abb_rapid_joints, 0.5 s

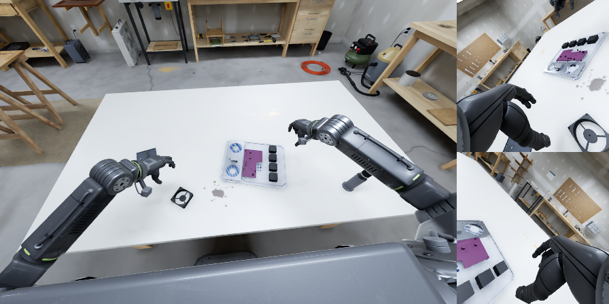R joints 21 61 -30 109 41 -52 31, 535 -316 949, 14 2 -99, 98 12 15, 38, tips 12 5 104, 13 74 105, 5 37 62, -8 34 55, -18 33 50. L joints 3 48 -21 127 40 -61 10, 434 190 921, 9 -5 -99, -85 52 -10, 57, tips 12 -4 105, 20 -74 106, 5 -74 105, -8 -34 55, -17 -33 50. Torso joints 790. Base. Head -6 54. Camera 126 -8 1450, 58 -6 -81, -10 -99 0
T_ROB_R: MoveAbsJ [21.1,61.2,-30.3,109.2,41.0,-52.2,31.0], vmax, fine, tool0;
T_ROB_R: g_MoveTo 38.2;
T_ROB_R: Set_thumb [12.4,4.6,104.1];
T_ROB_R: Set_index [12.8,74.0,105.2];
T_ROB_R: Set_middle [5.1,36.8,62.0];
T_ROB_R: Set_ring [-8.2,34.1,55.4];
T_ROB_R: Set_little [-17.7,32.8,49.7];
T_ROB_L: MoveAbsJ [3.4,48.4,-21.0,126.9,39.9,-61.0,10.5], vmax, fine, tool0;
T_ROB_L: g_MoveTo 57.4;
T_ROB_L: Set_thumb [12.3,-4.2,104.8];
T_ROB_L: Set_index [20.3,-74.3,105.5];
T_ROB_L: Set_middle [5.2,-74.1,105.4];
T_ROB_L: Set_ring [-8.3,-33.9,55.2];
T_ROB_L: Set_little [-17.4,-32.9,49.9];
Set_torso [789.6];
Set_base [0.0,0.0,0.0];
Set_head [-5.9,54.0];

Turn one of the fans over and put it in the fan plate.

T_ROB_R: MoveAbsJ [27.5,62.0,-31.9,112.2,55.1,-47.5,14.7], vmax, fine, tool0;
T_ROB_R: g_MoveTo 38.0;
T_ROB_R: Set_index [12.8,73.7,105.1];
T_ROB_R: Set_middle [5.2,36.6,61.5];
T_ROB_R: Set_ring [-8.1,34.1,54.9];
T_ROB_R: Set_little [-17.7,32.7,49.1];
T_ROB_L: MoveAbsJ [-1.9,43.5,-29.1,122.4,30.5,-57.7,9.1], vmax, fine, tool0;
T_ROB_L: g_MoveTo 78.7;
T_ROB_L: Set_thumb [12.3,6.8,104.8];
T_ROB_L: Set_index [20.2,-85.0,105.7];
T_ROB_L: Set_middle [5.2,-85.1,105.3];
T_ROB_L: Set_ring [-8.4,-34.3,55.1];
T_ROB_L: Set_little [-17.1,-33.0,49.9];
Set_base [-0.1,0.0,0.0];
